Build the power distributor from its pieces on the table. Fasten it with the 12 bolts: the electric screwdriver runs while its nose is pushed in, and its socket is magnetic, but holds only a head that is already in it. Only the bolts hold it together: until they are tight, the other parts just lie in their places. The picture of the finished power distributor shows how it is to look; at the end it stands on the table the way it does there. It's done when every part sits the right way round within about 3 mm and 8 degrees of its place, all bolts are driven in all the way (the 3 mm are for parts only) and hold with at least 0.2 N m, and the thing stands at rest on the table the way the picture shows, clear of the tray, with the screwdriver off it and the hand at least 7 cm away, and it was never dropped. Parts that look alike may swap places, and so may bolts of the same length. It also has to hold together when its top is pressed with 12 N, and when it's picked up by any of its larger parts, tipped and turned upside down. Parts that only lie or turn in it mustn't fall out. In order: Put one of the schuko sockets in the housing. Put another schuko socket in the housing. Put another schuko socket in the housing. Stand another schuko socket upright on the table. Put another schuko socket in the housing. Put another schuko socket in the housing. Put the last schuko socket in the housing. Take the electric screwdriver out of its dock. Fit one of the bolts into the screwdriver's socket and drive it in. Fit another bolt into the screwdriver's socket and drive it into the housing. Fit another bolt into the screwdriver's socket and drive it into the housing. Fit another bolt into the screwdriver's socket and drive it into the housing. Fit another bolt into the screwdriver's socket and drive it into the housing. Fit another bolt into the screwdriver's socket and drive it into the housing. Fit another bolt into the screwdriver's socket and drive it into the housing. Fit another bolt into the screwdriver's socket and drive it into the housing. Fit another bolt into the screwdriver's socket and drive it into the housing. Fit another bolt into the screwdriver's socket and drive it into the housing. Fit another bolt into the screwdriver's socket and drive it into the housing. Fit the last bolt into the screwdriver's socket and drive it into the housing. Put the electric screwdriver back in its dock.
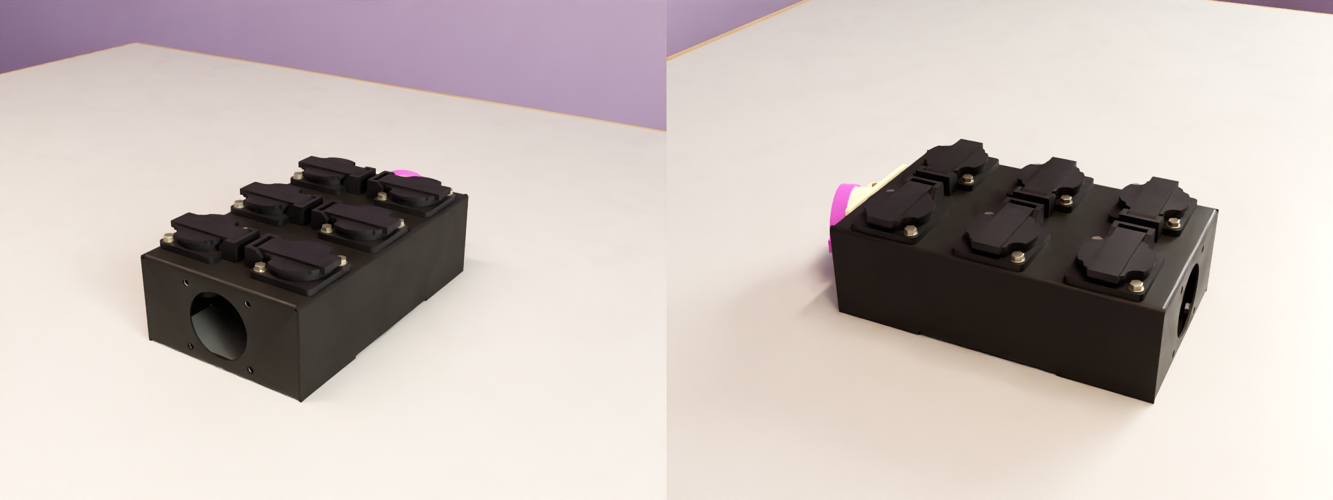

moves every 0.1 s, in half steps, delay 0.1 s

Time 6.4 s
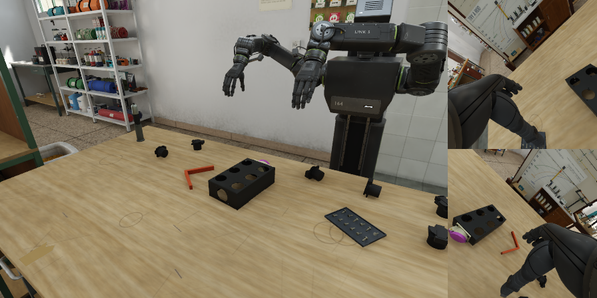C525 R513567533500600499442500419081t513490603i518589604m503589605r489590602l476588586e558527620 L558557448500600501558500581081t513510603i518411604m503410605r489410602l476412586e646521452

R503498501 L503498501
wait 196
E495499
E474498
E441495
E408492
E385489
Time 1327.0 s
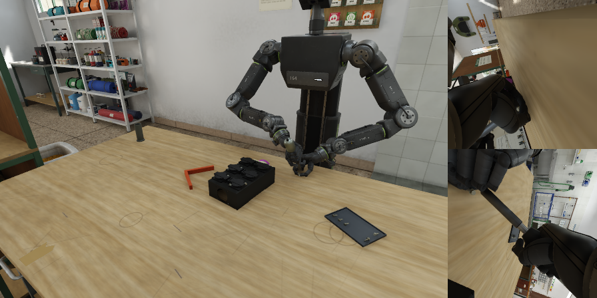C525 R558623464474562426593496463000t530553586i516529561m504526563r493522560l482523558e515591570 L572646485450554432581501442000t515466590i516456592m506462553r491464547l481465543e681598512

R506490508490502513500r498515485 Lt501494497
R510488513483502518500
R511486514480502520500
R511486514480502520500m501512484
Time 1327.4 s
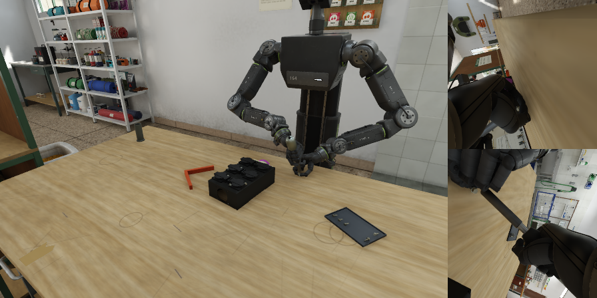C525 R559621465468554422593501462000t530553586i516529561m504526563r493522560l482523559e518594573 L572646485450554432581501442000t515466590i516456592m506462553r491464547l481465543e681598512

R511490514482502519500
R508492511485502514500
R507494510490502510500l499512479
hold
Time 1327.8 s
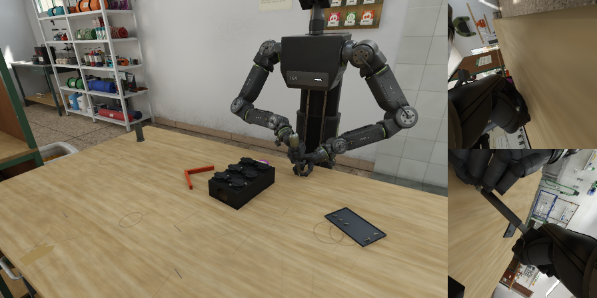C525 R560620467463543418592505461000t530553586i516529561m505526563r493522560l482523559e522598577 L572646485450554432581501442000t515466590i516456592m506462553r491464547l481465543e681598512

R504498505
hold
R501500504m500512484
hold
R500500503
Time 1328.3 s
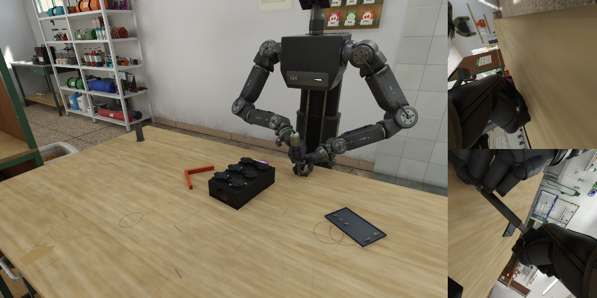C525 R561620467462542418592506461000t530553586i516529561m505526563r493522560l482523559e523599578 L572646485450554432581501442000t515466590i516456592m506462553r491464547l481465543e681598512

Rm499512484
hold
Rr499515485 Lt501496498i501504497
Lt501497498m500500501r500501501l501501501
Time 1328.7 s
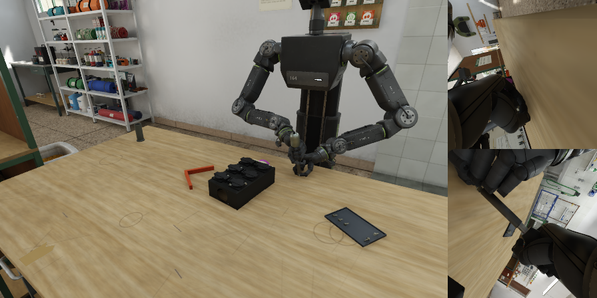C525 R560620467462542418592506461000t530553586i516529561m504526563r493522560l482523559e523599578 L572646485450554432581501442000t515465590i516456592m506462553r491464547l481465543e681598512

Lt500496498i501504498m500500502
Lt500495497i501505497
Rr498515485 Lt500494497i501506497
Lm500500499l500499499
Lr500499499
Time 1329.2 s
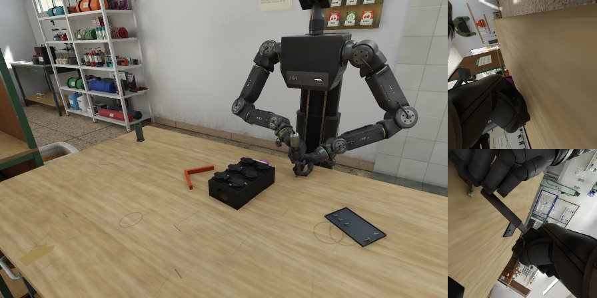C525 R561620467462542418592506461000t530553586i516529561m504526563r493522560l482523559e523599578 L572646485450554432581501442000t515464590i516457591m506462553r491464547l482465543e681598512

hold
hold
Rm500512483 Lt501494497m500500499
hold
hold
Li501506497
hold
hold
Rr498515485
Li501506496
hold
hold
Rm501512484
Rl500512479
hold
hold
hold
hold
Rm500512483l499512479
hold
hold
Rm499512484
Rl498511479
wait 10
Rm500512483
hold
hold
Rl500512479
hold
hold
hold
hold
hold
hold
Rl499512478
Rm501512483r497515485
hold
hold
Ri501508485r498514484
hold
Rm500512484l498511479
hold
Rr499514483
Rm499512484
hold
hold
hold
hold
hold
Ri500508485
hold
hold
hold
Rl500512478
Rm500512484
hold
Rr498514482
hold
hold
hold
hold
hold
Rl499512479
hold
Rr499514482
hold
hold
hold
R500496503r498515484
R498488501l498511479
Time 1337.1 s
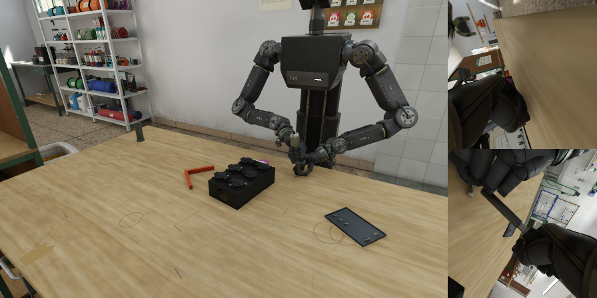C525 R561620467462542418592506461000t530553586i516529561m505526563r493522559l483523559e523599578 L572646485450554432581501442000t515464590i516457592m506463552r491464547l482465543e681598512

R496480498
R496478495503500498500m501512484
R492484493505500494500
R488498491515498484500
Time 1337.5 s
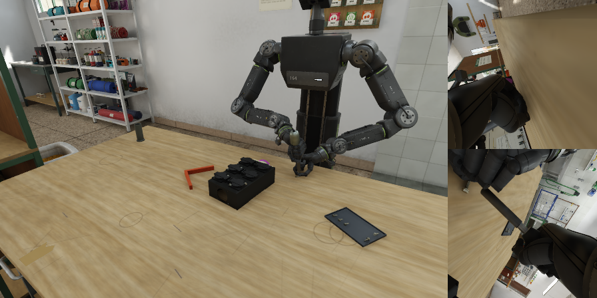C525 R560618466463544418592505461000t530553586i516529561m505526563r493522559l482523558e521597576 L572646485450554432581501442000t515464590i516457592m506463552r491464547l482465543e681598512

R486510488524498475500m500512484
R486516488527496473500l499512479
R488514491522498476500r498515485
R492506496514498485500
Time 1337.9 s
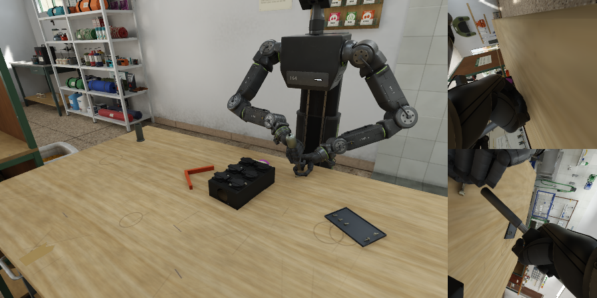C525 R558621464471558424593498462000t530553586i516529561m505526563r493522559l482523559e516592571 L572646485450554432581501442000t515464590i516457592m506463552r491464547l482465543e681598512

hold
hold
Rm499512484
hold
hold
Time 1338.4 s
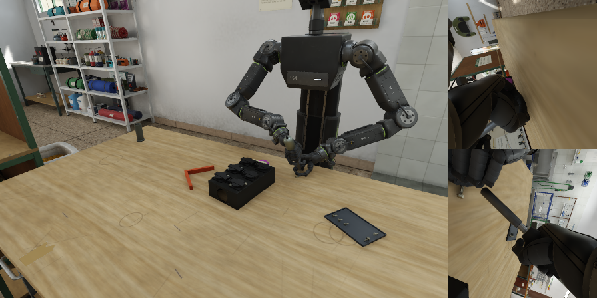C525 R557621463473561426593496463000t530553586i516529561m505526563r493523560l483523559e515590570 L572646485450554432581501442000t515464590i516457592m506463552r491464547l482465543e681598512

hold
Ri500507484
hold
hold
hold
Rr498515485l499512478
hold
Rm500512484
hold
hold
hold
hold
Rl500512478
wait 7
Rr499515486l499512479
hold
hold
Rr498515485l498511479
hold
hold
hold
hold
hold
Rr498514484
hold
hold
hold
hold
Ri501508484r498514483l500512478
hold
R496488498
R490472490
R480444483501502502500
R470418483498504504500
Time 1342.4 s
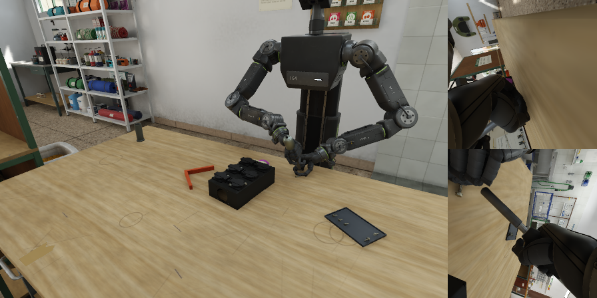C525 R556618462473561426593496463000t530553586i517529561m505526563r493523560l483523559e513588568 L572646485450554432581501442000t515464590i516457592m506463552r491464547l482465543e681598512

R462396486493508508500r499514483
R459384495490510510500
R450390503485516514500
R438408507480522520500
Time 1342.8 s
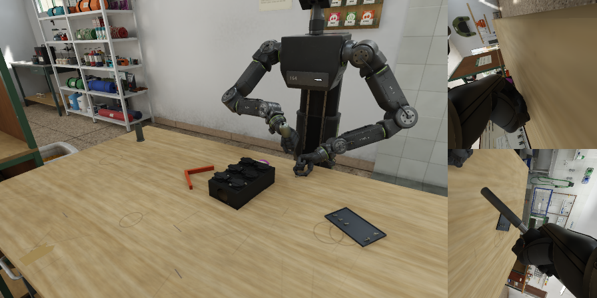C525 R550602460467557425591498459000t530553586i517529561m505526563r493523560l483523559e509583567 L572646485450554432581501442000t515464590i516457592m506463552r491464547l482465543e681598512

R420438507476528528500l499512479
R402468506472536536500
R389490505472540543500i500508485
R385500506472542546500
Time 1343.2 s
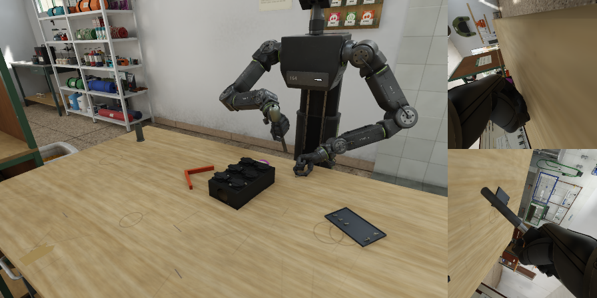C525 R535592460447539425583505444000t530553586i517529561m505526563r493523560l483523559e508585572 L572646485450554432581501442000t515464590i516457592m506463552r491464547l482465543e681598512

R395504506475538543500l498511479
R412506506480532537500
R439504505487522527500
hold
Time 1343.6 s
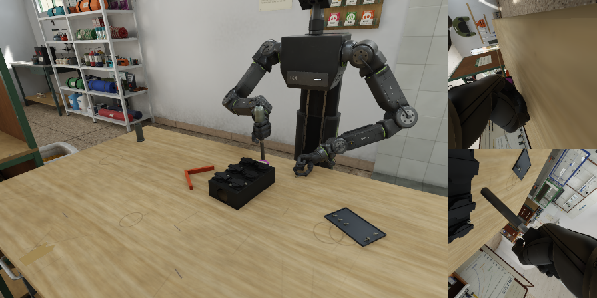C525 R517591461426515435567514427000t530553586i516529561m505526563r493523560l482523558e512591576 L572646485450554432581501442000t515464590i516457592m506463552r491464547l482465543e681598512

Rr498514482l499512479
hold
R500500503500502500500
hold
